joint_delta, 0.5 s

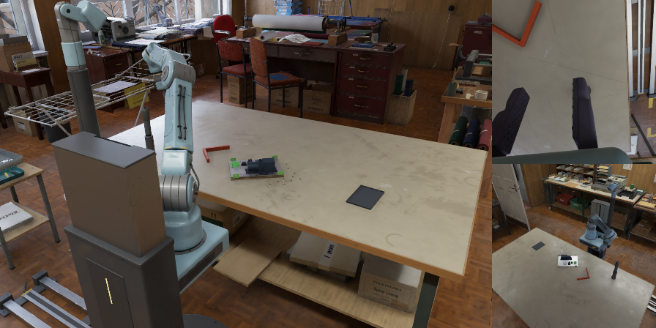R joints -29 42 38 57 -77 126 -75, 479 391 1057, 0 -26 -97, -100 0 0, 48. Torso joints 428. Base. Camera -697 -749 1543, 75 49 -44, 53 -85 -2

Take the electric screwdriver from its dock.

R502499501502501499501500 B499625501
